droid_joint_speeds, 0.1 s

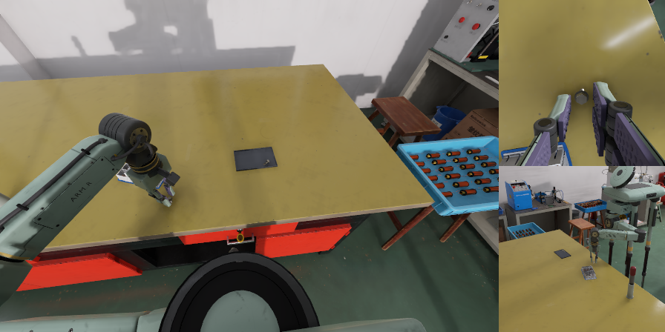R joints -94 90 83 125 -94 -96 -91, 562 205 36, 0 0 -100, -86 51 0, 22. Torso joints 581. Base. Camera 232 -8 546, 63 -7 -77, -11 -99 0

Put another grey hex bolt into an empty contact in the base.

[-0.01, 0.00, -0.01, 0.01, -0.01, 0.00, 0.00, 0.94, 0.000, 0.000, 0.000, 0.00]
